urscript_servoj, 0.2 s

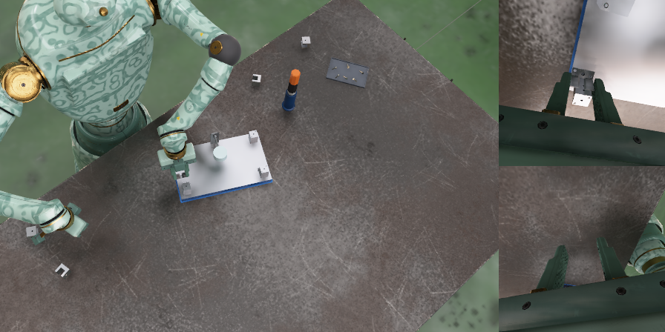R joints 50 66 -37 108 135 -125 -25, 416 -341 153, -15 24 -96, -96 -26 9, 40. L joints 113 5 -129 102 98 -56 88, 459 7 75, 19 -6 -98, 43 90 3, 30. Torso joints 284. Base. Camera 1123 -408 1795, -29 32 -90, 66 75 6
servoj([0.8754, 1.1456, -0.6545, 1.8881, 2.3529, -2.1833, -0.4432]) # right
rq_move(162) # right
servoj([1.9786, 0.0810, -2.2567, 1.7762, 1.7175, -0.9759, 1.5389]) # left
rq_move(187) # left
set_torso([0.284])
set_base([0.000, 0.000, 0.0000])

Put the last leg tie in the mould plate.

servoj([0.8776, 1.1451, -0.6566, 1.8888, 2.3550, -2.1851, -0.4401]) # right
servoj([1.9161, 0.0771, -2.2281, 1.6102, 2.0132, -1.0752, 1.2672]) # left
rq_move(255) # left
set_base([0.000, 0.000, -0.0001])
